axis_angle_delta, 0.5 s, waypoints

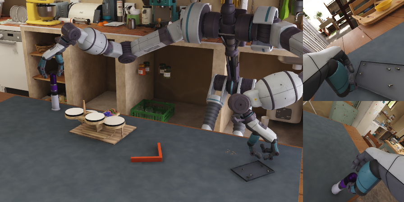R 583 -830 971, 0 -2 -100, 72 -70 1, 49, tips 22 27 152, 33 97 154, 9 97 153. L 661 327 786, 3 3 -100, 8 -100 -3, 0, tips 24 -45 133, 27 -72 136, 9 -54 93. Base. Camera 2017 472 1547, -84 -41 -37, -44 90 0

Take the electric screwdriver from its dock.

right position: -0.1 -0.2 -8.6; rotation: -0.80 -0.60 -0.04 0.6; gripper: 6.4; thumb: -0.1 -1.1 0.2; index: 0.0 0.4 0.0; middle: 0.0 0.4 0.1
left index: 0.0 0.0 0.0; middle: 0.0 0.0 0.0
base: 0.0 0.0 0.0
